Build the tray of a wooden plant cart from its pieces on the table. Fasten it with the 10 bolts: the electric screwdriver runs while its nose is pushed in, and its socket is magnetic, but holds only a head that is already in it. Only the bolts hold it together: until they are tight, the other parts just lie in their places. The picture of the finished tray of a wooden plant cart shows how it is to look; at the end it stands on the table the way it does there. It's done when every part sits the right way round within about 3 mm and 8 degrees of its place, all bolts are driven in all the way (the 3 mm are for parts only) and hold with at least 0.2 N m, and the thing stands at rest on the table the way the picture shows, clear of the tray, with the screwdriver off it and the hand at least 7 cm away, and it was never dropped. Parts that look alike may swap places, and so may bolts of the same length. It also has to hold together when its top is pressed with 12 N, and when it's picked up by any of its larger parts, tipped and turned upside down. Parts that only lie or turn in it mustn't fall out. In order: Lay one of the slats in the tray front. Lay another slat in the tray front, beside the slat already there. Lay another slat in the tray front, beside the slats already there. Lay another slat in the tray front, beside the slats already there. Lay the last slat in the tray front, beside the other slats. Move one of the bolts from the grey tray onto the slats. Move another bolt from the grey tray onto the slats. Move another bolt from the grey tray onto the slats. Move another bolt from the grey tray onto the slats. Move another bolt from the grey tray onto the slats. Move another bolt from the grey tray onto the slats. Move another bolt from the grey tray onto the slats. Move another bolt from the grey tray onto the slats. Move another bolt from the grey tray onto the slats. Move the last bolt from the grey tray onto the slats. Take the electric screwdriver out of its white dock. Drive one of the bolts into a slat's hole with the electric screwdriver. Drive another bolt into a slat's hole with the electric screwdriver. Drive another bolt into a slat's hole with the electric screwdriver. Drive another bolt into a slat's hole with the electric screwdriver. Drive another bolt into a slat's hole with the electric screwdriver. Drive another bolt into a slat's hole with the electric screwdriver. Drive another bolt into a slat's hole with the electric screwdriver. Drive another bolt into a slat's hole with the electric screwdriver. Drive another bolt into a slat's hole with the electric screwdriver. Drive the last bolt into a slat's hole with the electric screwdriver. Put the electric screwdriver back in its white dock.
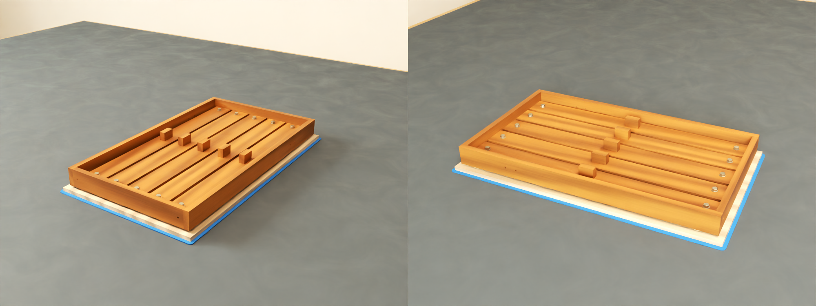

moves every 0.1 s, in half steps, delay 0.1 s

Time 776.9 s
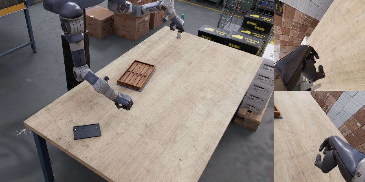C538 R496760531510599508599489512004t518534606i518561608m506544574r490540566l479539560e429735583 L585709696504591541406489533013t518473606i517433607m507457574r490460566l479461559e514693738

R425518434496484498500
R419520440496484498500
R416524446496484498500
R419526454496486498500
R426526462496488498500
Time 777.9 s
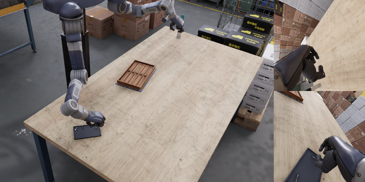C538 R460771507513599505592486536004t518534606i518561608m506544574r490540566l479539560e428731565 L585709696504591541406489533013t518473606i517433607m507457574r490460566l479461559e514693738

hold
hold
hold
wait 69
R497508499
R496518500
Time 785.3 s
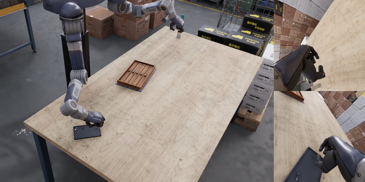C538 R460771506513599505592486536004t518534606i518561608m506544574r490540566l479539560e428731565 L585709696504591541406489533013t518473606i517433607m507457574r490460566l479461559e514693738

R496526500500502500500
R497528499
R497524499500502500500
R497518499
R498512501
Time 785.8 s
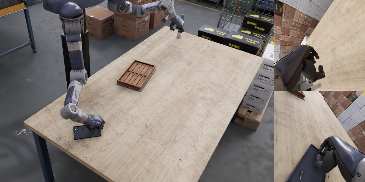C538 R460777506513599505593486535004t518534606i518561608m506544574r490540566l479539560e427731566 L585709696504591541406489533013t518473606i517433607m507457574r490460566l479461559e514693738

R498510501
R498506501
hold
Rt500499501
hold
Rt500498502
Ri499500500
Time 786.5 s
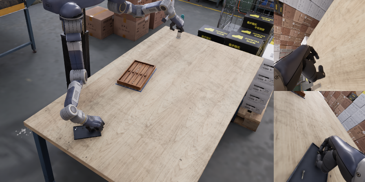C538 R459779506513599504593487535003t518534606i518561608m506544574r490540566l479539560e427731566 L585709696504591541406489533013t518473606i517433607m507457574r490460566l479461559e514693738

hold
Rt500500502i500498501
Rt500504501i501495500
hold
Ri501495500
Ri500495500
Ri500495500
R499498503t500501501
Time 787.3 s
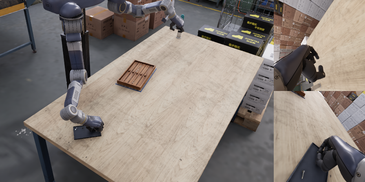C538 R459779506513599504593487535000t518539606i519555608m506544574r490540566l479539560e427731566 L585709696504591541406489533013t518473606i517433607m507457574r490460566l479461559e514693738

Rt500502501
R498504501t500500499i500498498l500500499
Rt501502498i501496497m500500497r500500497l500500498
Rt500503497i501495496l501500497
Rt501503498i501495497m500500497
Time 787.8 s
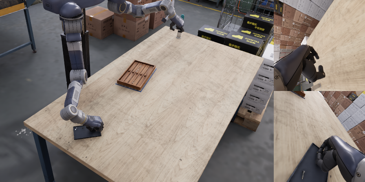C538 R460779506513599505593486535000t517539605i519552608m506544574r490540566l478539559e427731566 L585709696504591541406489533013t518473606i517433607m507457574r490460566l479461559e514693738

Rt501504499i501495498m500500497r500500497l501501497
R498498501i501496498m500500497
R498494501t500502500i500497499m500500497r500500497l500500498
R498492501m500500497r500500497l500500498
R498490501t500502499m500500497r499501498
